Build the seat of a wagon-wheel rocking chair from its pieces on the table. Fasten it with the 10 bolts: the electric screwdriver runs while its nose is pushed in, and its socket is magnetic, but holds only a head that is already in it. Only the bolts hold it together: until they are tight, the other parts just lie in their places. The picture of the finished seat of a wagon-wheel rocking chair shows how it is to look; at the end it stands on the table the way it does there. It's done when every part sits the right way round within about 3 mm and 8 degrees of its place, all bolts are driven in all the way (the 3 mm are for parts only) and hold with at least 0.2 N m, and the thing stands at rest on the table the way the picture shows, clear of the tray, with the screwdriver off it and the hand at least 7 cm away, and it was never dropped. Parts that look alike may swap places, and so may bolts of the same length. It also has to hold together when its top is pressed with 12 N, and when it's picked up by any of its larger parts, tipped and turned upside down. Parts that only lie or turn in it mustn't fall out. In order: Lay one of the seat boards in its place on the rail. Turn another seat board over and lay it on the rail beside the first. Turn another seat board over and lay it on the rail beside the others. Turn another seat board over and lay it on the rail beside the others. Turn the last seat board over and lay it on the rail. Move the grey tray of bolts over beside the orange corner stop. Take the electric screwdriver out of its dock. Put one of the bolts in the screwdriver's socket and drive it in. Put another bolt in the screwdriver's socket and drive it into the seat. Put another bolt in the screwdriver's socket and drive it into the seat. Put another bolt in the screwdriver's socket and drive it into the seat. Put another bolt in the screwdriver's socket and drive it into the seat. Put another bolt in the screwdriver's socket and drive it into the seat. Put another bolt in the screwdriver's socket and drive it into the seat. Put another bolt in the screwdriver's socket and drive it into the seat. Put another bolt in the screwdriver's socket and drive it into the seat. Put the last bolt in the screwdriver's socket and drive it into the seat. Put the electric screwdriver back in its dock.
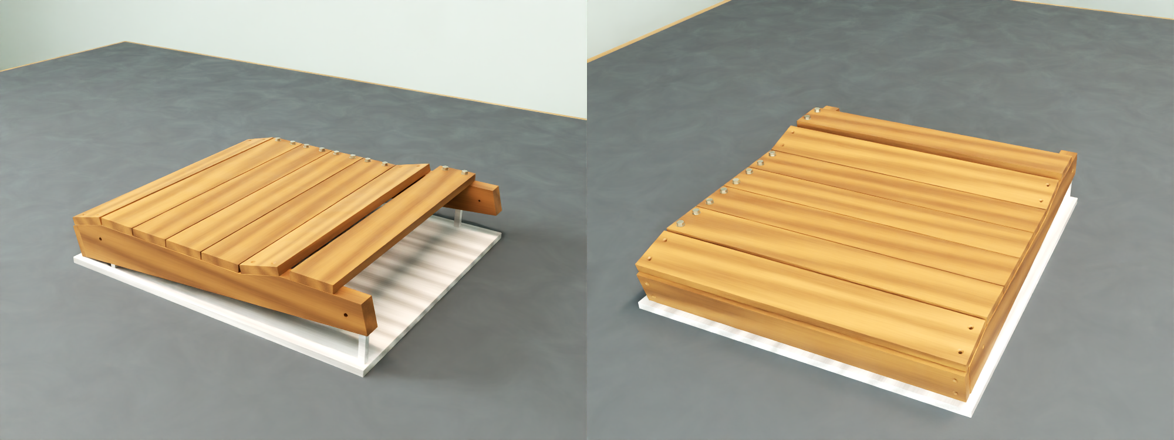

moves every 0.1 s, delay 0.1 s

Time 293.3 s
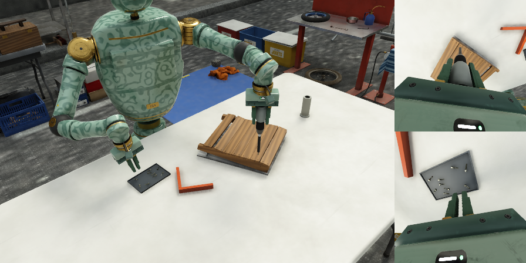C535 R426711493510599506425512435009e355671520 L548667499500600498400500509036e541626570

R485507497493464507500
R489507499496472506500 L500499501
R494505499497482504500
R497504500498491502500
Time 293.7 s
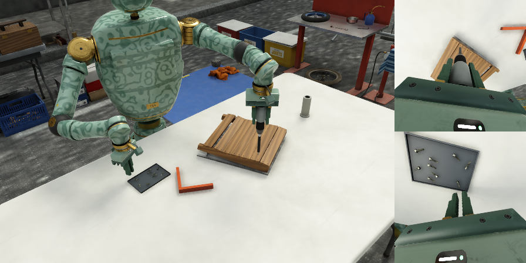C535 R421714492500600499466499406009e354671520 L549667499500600498400500509036e541626570

R499502501500496501500
hold
hold
hold
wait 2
